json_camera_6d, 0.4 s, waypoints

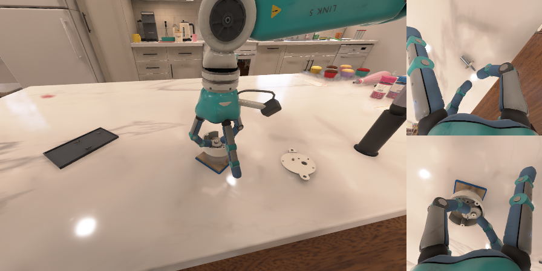R 27 19 323, 0 80 60, -94 20 -27, 20, tips 0 -18 111, 90 0 114, 0 16 111, -94 0 111. L -433 119 182, 0 84 55, 98 10 -16, 17, tips 0 15 111, 96 0 108, 0 -15 111, -96 0 109. Base. Head -5 35. Camera 260, 0 -82 -57
{"right": {"position": [0.027, 0.019, 0.323], "rotation": [0.333, 0.571, -0.751, -0.943, 0.199, -0.267], "gripper": 0.020, "thumb": [0.000, -0.018, 0.111], "index": [0.090, 0.000, 0.114], "middle": [0.000, 0.016, 0.111], "ring": [-0.094, 0.000, 0.111]}, "left": {"position": [-0.433, 0.119, 0.182], "rotation": [0.188, -0.536, 0.823, 0.982, 0.104, -0.157], "gripper": 0.017, "thumb": [0.000, 0.015, 0.111], "index": [0.096, 0.000, 0.108], "middle": [0.000, -0.015, 0.111], "ring": [-0.096, 0.000, 0.109]}, "base": [0.000, 0.000, 0.000], "head": [-0.085, 0.612]}

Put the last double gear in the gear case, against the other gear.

{"right": {"position": [0.027, 0.019, 0.324], "rotation": [0.333, 0.571, -0.750, -0.943, 0.200, -0.266], "gripper": 0.021, "thumb": [0.000, -0.019, 0.111], "index": [0.090, 0.000, 0.113], "middle": [0.000, 0.017, 0.111], "ring": [-0.093, 0.000, 0.112]}, "left": {"position": [-0.433, 0.119, 0.182], "rotation": [0.188, -0.536, 0.823, 0.982, 0.104, -0.157], "gripper": 0.017, "thumb": [0.000, 0.015, 0.111], "index": [0.096, 0.000, 0.108], "middle": [0.000, -0.015, 0.111], "ring": [-0.096, 0.000, 0.108]}, "base": [0.000, 0.000, 0.000], "head": [-0.082, 0.612]}
